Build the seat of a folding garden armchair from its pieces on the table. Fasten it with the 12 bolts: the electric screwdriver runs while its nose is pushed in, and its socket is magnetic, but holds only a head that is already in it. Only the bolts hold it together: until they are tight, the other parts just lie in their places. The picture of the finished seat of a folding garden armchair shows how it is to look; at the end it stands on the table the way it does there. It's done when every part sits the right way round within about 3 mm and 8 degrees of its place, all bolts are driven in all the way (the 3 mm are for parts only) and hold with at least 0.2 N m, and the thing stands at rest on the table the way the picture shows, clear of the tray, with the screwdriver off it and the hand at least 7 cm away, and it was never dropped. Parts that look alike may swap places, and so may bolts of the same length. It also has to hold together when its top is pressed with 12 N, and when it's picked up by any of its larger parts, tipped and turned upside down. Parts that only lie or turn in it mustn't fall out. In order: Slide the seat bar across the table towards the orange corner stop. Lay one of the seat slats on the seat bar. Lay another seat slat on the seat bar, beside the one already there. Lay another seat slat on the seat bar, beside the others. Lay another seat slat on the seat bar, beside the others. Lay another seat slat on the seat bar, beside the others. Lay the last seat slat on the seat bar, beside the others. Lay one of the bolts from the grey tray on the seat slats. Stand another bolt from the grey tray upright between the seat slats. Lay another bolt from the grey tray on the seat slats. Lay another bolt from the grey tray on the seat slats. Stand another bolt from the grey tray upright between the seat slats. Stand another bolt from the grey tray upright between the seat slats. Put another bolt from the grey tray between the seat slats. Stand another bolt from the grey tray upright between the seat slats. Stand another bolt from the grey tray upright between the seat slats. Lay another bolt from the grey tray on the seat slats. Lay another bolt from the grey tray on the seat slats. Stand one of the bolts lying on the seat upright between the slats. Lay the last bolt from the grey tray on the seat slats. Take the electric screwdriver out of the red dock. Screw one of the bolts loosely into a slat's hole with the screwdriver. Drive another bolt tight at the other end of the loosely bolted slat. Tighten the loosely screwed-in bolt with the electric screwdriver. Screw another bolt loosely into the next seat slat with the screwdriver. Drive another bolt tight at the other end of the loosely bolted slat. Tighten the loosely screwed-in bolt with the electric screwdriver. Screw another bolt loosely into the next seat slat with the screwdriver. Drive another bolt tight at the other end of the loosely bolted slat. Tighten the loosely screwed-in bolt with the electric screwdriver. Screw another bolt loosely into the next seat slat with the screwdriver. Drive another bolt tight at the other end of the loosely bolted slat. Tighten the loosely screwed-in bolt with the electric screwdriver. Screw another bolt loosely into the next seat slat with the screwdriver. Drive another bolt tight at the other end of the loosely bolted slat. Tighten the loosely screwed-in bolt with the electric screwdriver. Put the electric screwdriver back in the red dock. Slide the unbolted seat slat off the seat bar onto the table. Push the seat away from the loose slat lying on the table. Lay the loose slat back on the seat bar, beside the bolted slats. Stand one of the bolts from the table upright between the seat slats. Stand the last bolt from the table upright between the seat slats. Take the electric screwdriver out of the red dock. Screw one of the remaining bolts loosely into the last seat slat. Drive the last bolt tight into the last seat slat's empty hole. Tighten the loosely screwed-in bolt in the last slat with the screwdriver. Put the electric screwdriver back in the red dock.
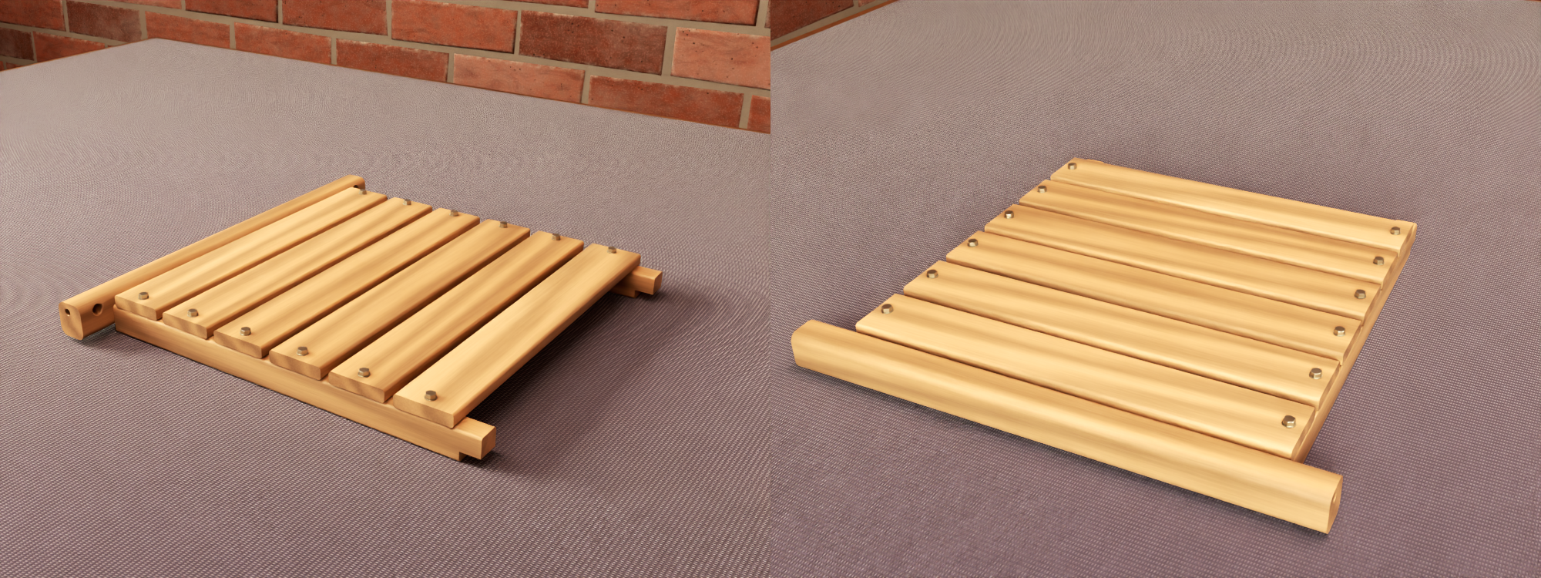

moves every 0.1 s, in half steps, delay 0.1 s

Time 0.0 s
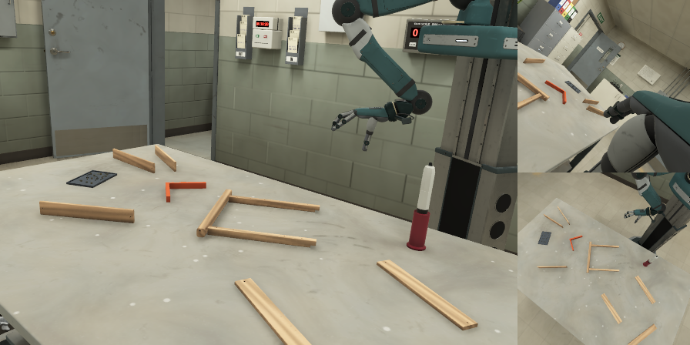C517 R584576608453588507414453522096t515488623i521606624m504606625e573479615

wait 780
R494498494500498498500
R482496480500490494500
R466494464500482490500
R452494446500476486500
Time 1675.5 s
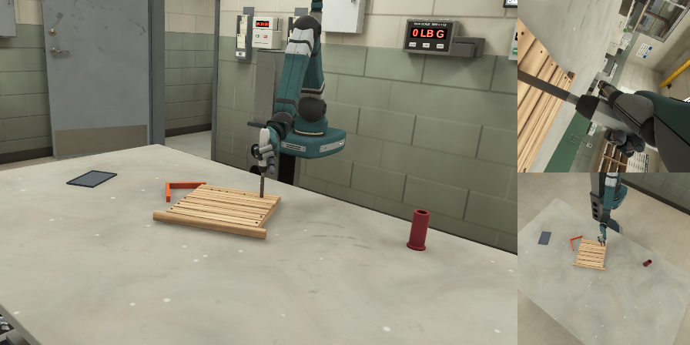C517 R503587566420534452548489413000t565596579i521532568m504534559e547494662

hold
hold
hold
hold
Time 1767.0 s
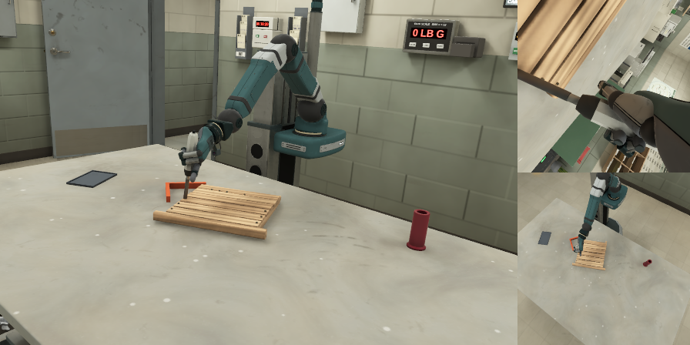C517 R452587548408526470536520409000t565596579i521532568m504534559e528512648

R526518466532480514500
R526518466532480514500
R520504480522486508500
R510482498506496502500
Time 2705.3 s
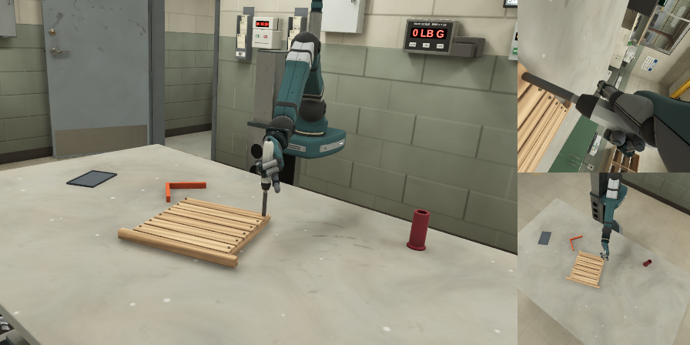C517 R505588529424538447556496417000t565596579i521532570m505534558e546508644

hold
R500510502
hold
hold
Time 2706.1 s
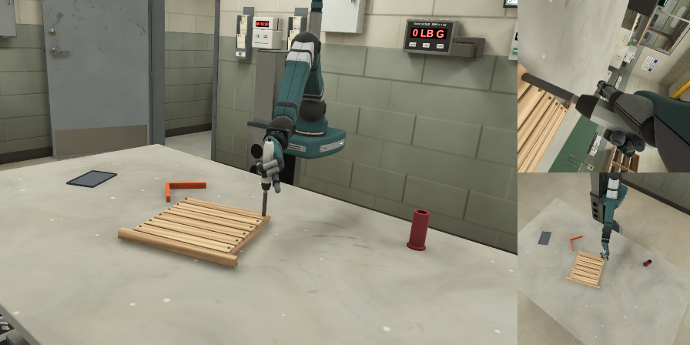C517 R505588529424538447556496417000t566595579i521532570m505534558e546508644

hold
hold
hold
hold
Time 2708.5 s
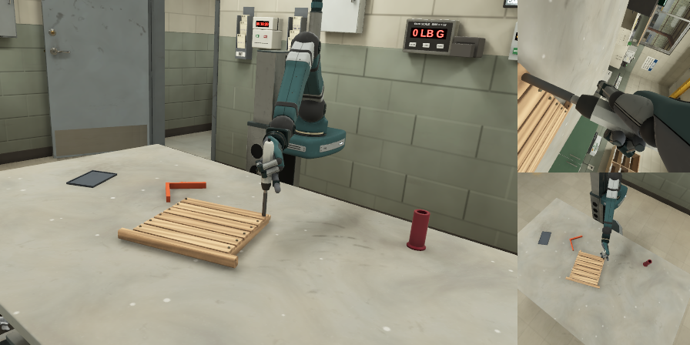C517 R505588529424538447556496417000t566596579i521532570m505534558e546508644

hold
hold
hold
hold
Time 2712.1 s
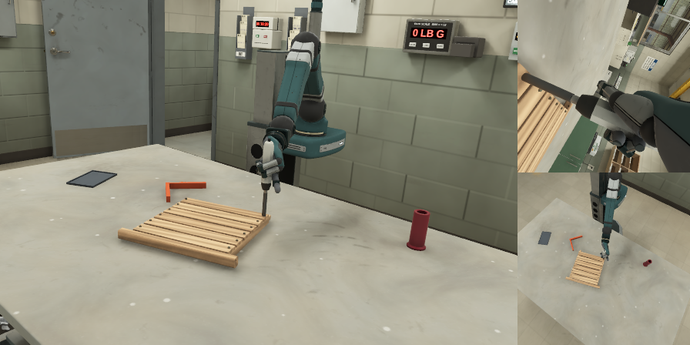C517 R505588529424539447556496417000t566596579i521532570m505534558e546508644

hold
hold
hold
hold
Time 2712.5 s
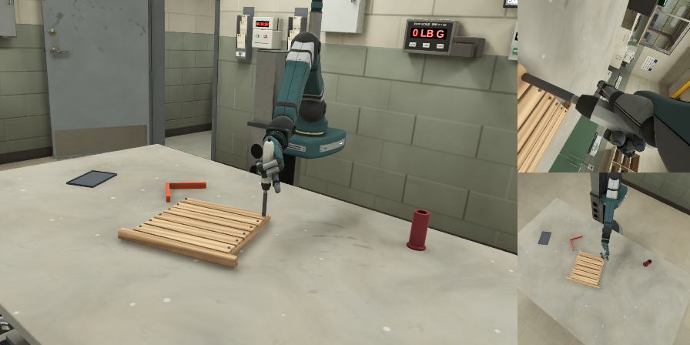C517 R505588529424539447556496417000t566596579i521532570m505534558e546508644

hold
hold
hold
hold
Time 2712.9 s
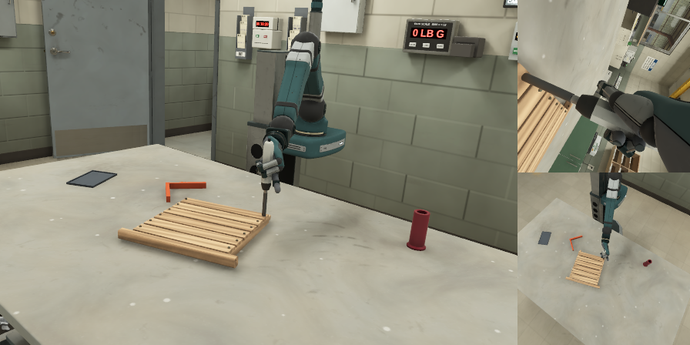C517 R505588529424538447556496417000t566596579i521532570m505534558e546508644

hold
hold
hold
hold
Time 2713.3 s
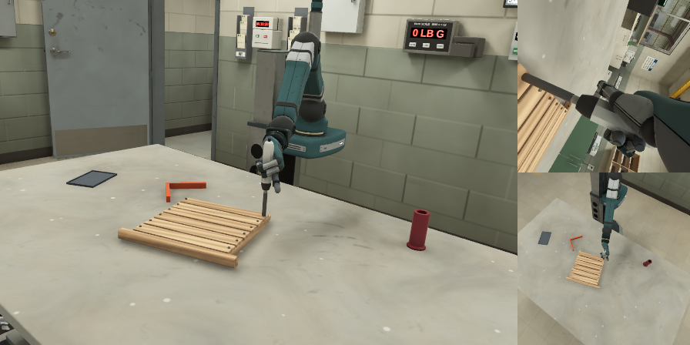C517 R505588529424538447556496417000t566596579i521532570m505534558e546508644

hold
hold
hold
hold
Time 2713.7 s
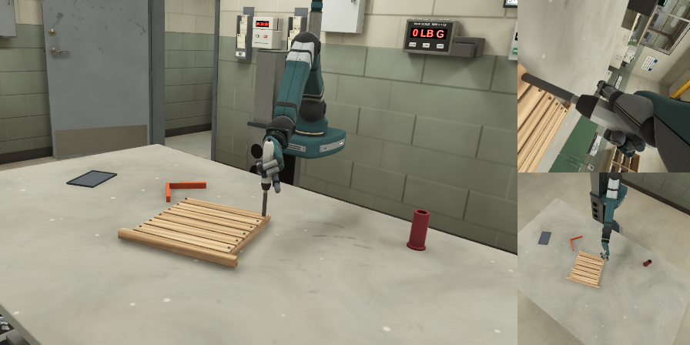C517 R505588529424539447556496417000t566596579i521532570m505534558e546508644

hold
hold
hold
hold
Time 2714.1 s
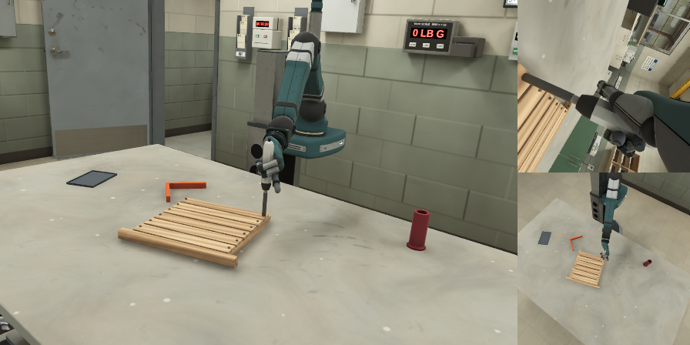C517 R505588529424539447556496417000t566596579i521532570m505534558e546508644

hold
hold
hold
hold
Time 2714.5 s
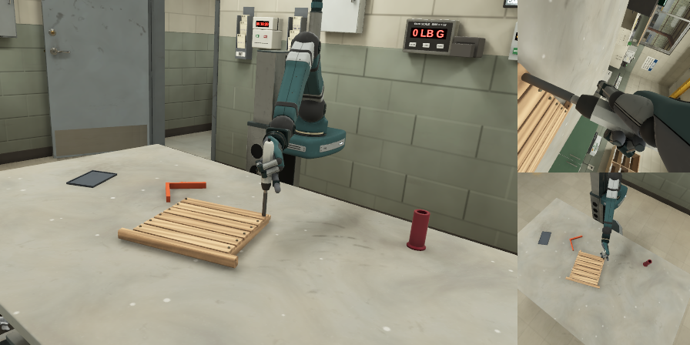C517 R505588529424539447556496417000t566596579i521532570m505534558e546508644

hold
hold
hold
hold
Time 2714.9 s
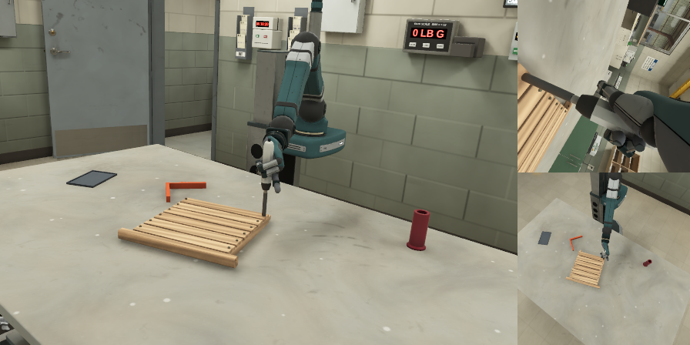C517 R505588529424539447556496417000t566596579i521532570m505534558e546508644

hold
hold
hold
hold
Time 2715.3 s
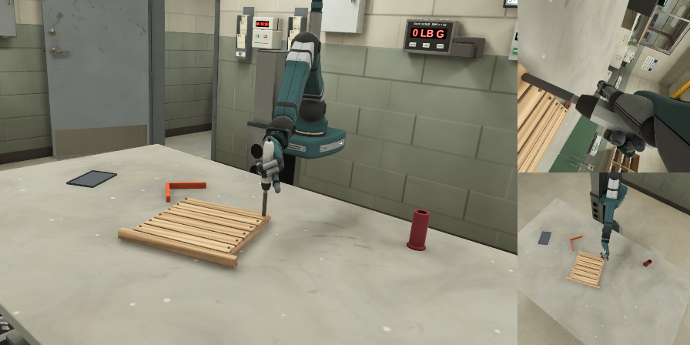C517 R505588529424539447556496417000t566596579i521532570m505534558e546508644

hold
hold
hold
R488508502500504494500
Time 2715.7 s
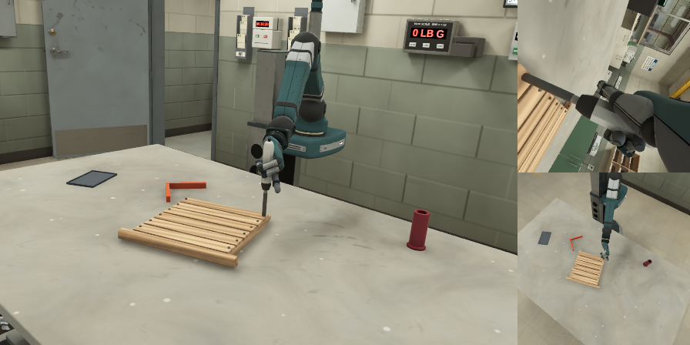C517 R505588529424539447556496417000t566596579i521532570m505534558e546508644

R476504502500510482500
R464508502502514474500
R458514504502518468500
R458518506504518466500
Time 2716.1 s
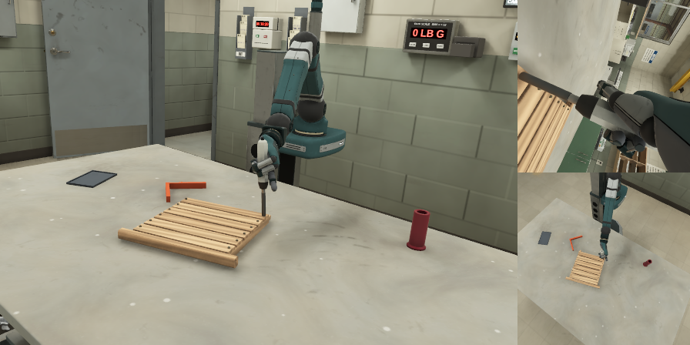C517 R501589529426547452550491414000t566595579i521532570m505534558e545508644

R460520508504520466500
R462522506506520466500
R466524506508520466500
R468526508510520468500
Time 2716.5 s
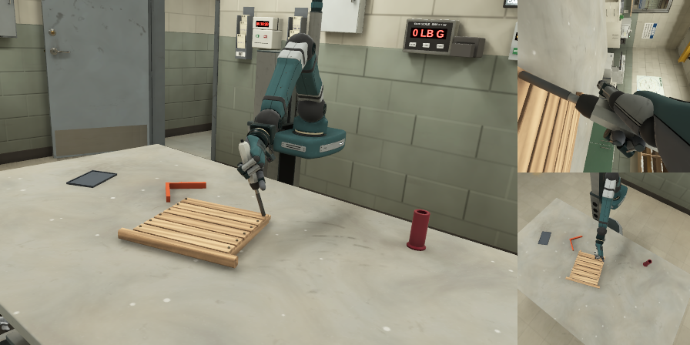C517 R493594531435568465533484407000t566595579i521532570m505534558e540511643

R470528508510520468500
R478514508508516476500
R486494506504510486500
R496472504498500502500
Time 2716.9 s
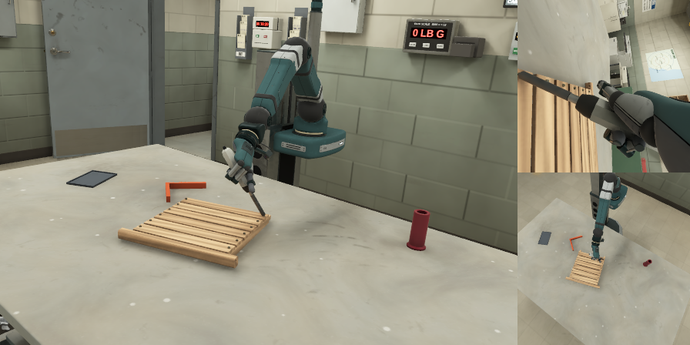C517 R489598533445581477519485403000t566595579i521532570m505534558e538513642

R504454502494490518500
R498452506492486530500
R486458514492488532500
R462468526494494528500
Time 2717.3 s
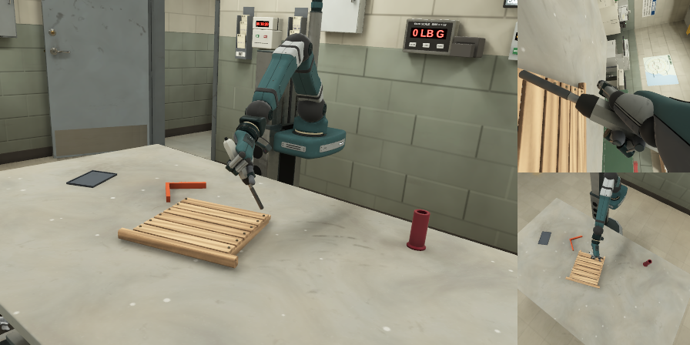C517 R488591533439574472525484404000t566596579i521532570m505534558e539509645

R438474538496500524500
R424480544498504522500
R422482544500506520500
R422482544502506520500
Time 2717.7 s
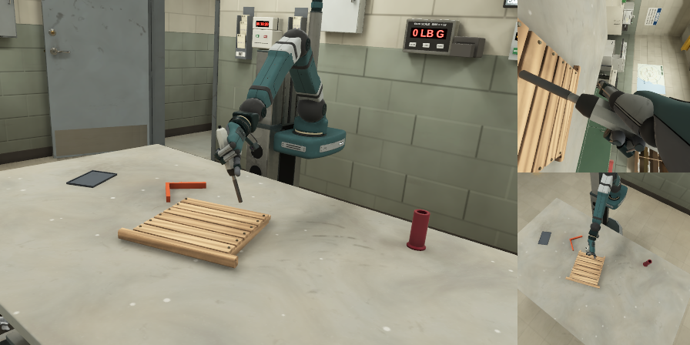C517 R476585540427560469529486405000t566596579i521532570m505534558e537506650

R418482546502506522500
R418484546502508522500
R418484544502508520500
R428490540502508518500
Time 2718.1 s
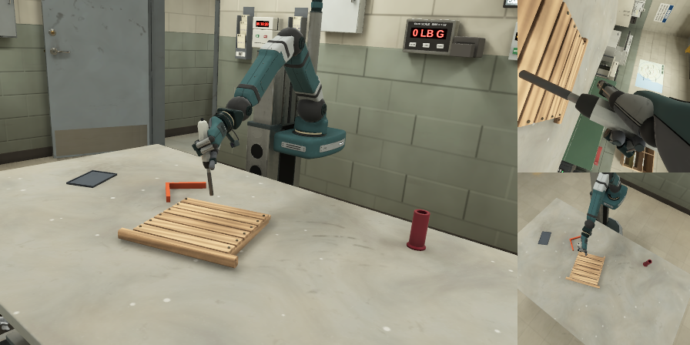C517 R460581549417549472527491404000t566596579i521532570m505534558e532506653

R440498534502506516500
R462506522502504510500
R482510512
R496510504
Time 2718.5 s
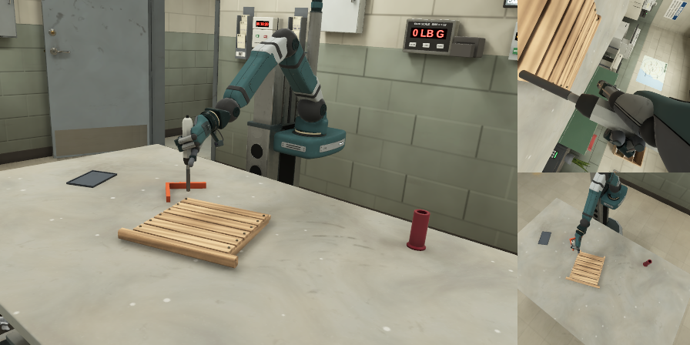C517 R447580555411539476524495403000t566596579i521532570m505534558e528507654

R500508504
R500506502
R500504502
R500502500
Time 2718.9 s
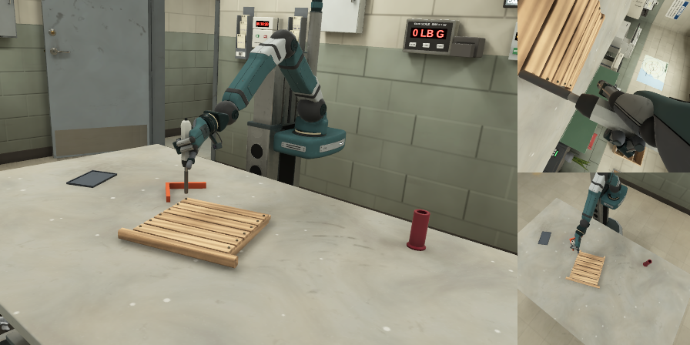C517 R447582556411539477524496403000t566596579i521532570m505534558e527508654

hold
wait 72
R502500500
R502502502
R502502502
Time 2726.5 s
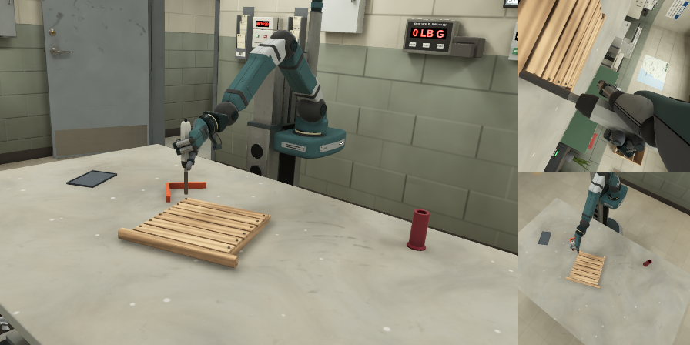C517 R447583556411539477524496403000t566596579i521532570m505534558e527508654

R502502502
hold
R500502500
R500502500
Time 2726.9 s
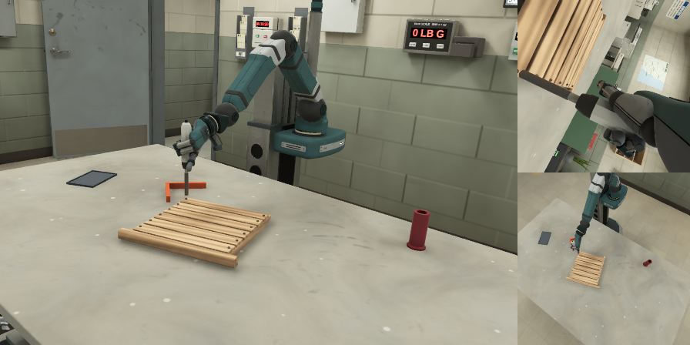C517 R447583556411539477524496403000t566596579i521532570m505534558e527508653

R502504500
R502504500
hold
R500502500
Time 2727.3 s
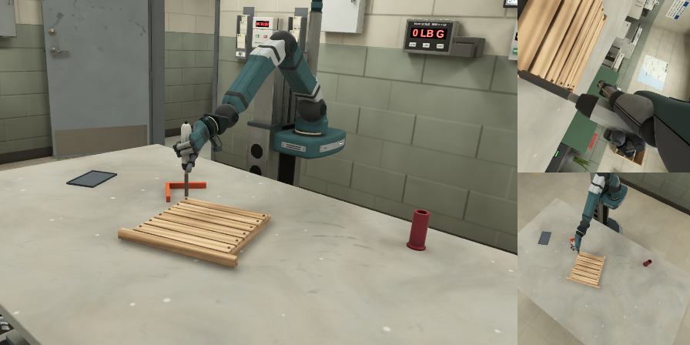C517 R447584556411539477524496403000t566596579i521532570m505534558e527508653

R502504500
hold
hold
hold
